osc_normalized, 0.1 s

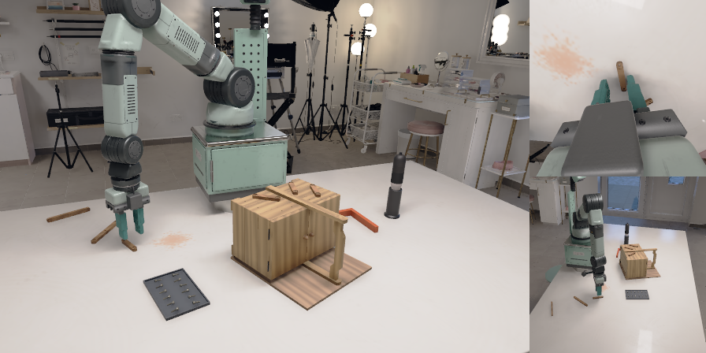R 182 -352 45, 0 0 -100, 40 -92 0, 34. Camera 1160 -375 549, -87 35 -35, 37 93 2

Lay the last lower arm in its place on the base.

[-0.003, -0.010, -0.052, 0.000, 0.000, 0.000, 0.28]
